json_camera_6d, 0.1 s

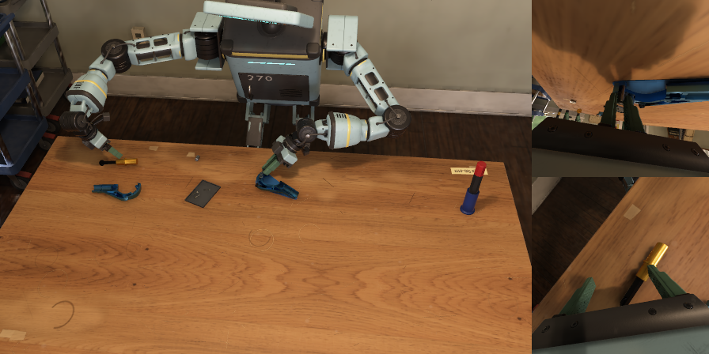R -577 -106 2084, 38 41 83, 68 49 -55, 92. L 2 -27 2002, -66 64 38, 23 66 -71, 13. Base. Camera 2157, -3 -72 -69
{"right": {"position": [-0.577, -0.106, 2.084], "rotation": [0.631, -0.770, 0.093, 0.676, 0.487, -0.553], "gripper": 0.092}, "left": {"position": [0.002, -0.027, 2.002], "rotation": [0.712, 0.387, 0.586, 0.229, 0.661, -0.715], "gripper": 0.013}, "base": [0.000, 0.000, 0.000]}

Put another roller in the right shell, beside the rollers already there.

{"right": {"position": [-0.577, -0.106, 2.084], "rotation": [0.631, -0.770, 0.093, 0.676, 0.487, -0.552], "gripper": 0.092}, "left": {"position": [0.002, -0.027, 2.002], "rotation": [0.712, 0.386, 0.586, 0.230, 0.661, -0.714], "gripper": 0.028}, "base": [0.000, 0.000, 0.000]}
